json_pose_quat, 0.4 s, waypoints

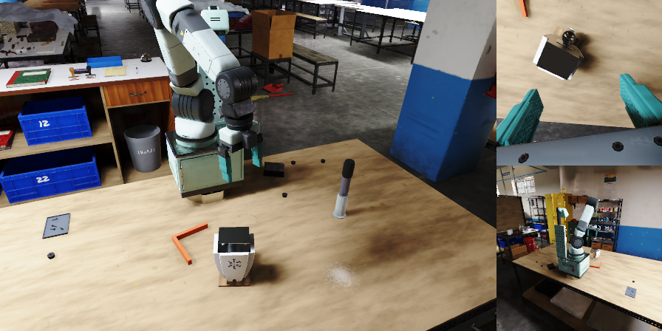R 418 -7 344, 3 6 -100, -33 94 5, 94. Camera 1102 -277 797, -79 33 -52, 38 93 1
{"arm": {"position": [0.418, -0.007, 0.344], "rotation": [0.019, -0.169, 0.985, 0.027], "gripper": 0.094}}

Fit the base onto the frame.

{"arm": {"position": [0.384, 0.132, 0.301], "rotation": [0.030, -0.242, 0.969, 0.036]}}
